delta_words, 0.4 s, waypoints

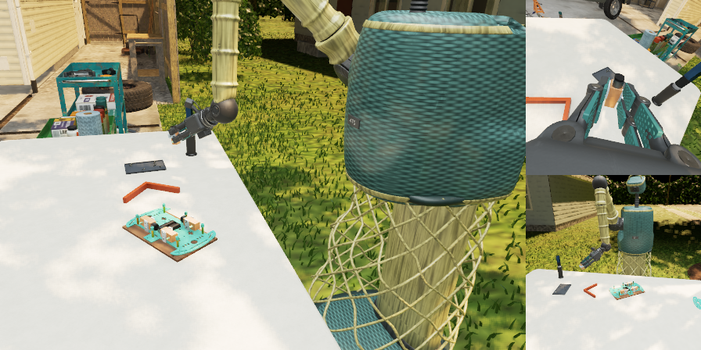R -277 422 1309, -72 51 47, 55 0 84, 25. Base. Camera 599, 1 40 92, 100 -3 0

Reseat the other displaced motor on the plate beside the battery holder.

R left 3 near 5 tipnear 3 cw 10 tipright 4 close 11 B500500500
